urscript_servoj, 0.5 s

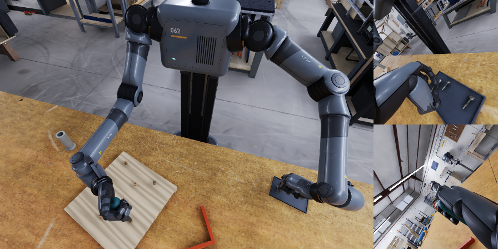R joints 29 7 7 65 107 -63 1, 657 -38 1006, -17 96 20, 98 16 8, 0, tips 69 94 78, 24 46 86, 6 42 81, -13 36 75. L joints 25 70 -44 71 108 -91 -133, 399 485 795, 1 0 -100, 63 78 0, 2, tips 17 -33 108, 25 -59 109, 6 -44 75, -13 -40 67. Torso joints 706. Base. Camera 780 136 1542, -63 -15 -76, -25 97 2
servoj([0.5045, 0.1158, 0.1156, 1.1326, 1.8595, -1.0929, 0.0119]) # right
rq_move(255) # right
set_thumb([0.069, 0.094, 0.078]) # right
set_index([0.024, 0.046, 0.086]) # right
set_middle([0.006, 0.042, 0.081]) # right
set_ring([-0.013, 0.036, 0.075]) # right
servoj([0.4276, 1.2228, -0.7723, 1.2399, 1.8836, -1.5833, -2.3273]) # left
rq_move(251) # left
set_thumb([0.017, -0.033, 0.108]) # left
set_index([0.025, -0.059, 0.109]) # left
set_middle([0.006, -0.044, 0.075]) # left
set_ring([-0.013, -0.040, 0.067]) # left
set_torso([0.706])
set_base([0.000, 0.000, 0.0000])

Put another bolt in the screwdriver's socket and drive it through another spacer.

servoj([0.4929, 0.1545, 0.0647, 1.1688, 1.9051, -1.0558, 0.0394]) # right
set_thumb([0.066, 0.095, 0.079]) # right
set_index([0.024, 0.045, 0.080]) # right
set_middle([0.006, 0.042, 0.075]) # right
set_ring([-0.013, 0.037, 0.069]) # right
servoj([0.4267, 1.2249, -0.7720, 1.2436, 1.8839, -1.5825, -2.3261]) # left
rq_move(250) # left
set_thumb([0.017, -0.033, 0.107]) # left
set_index([0.025, -0.060, 0.108]) # left
set_base([0.000, 0.000, -0.0001])
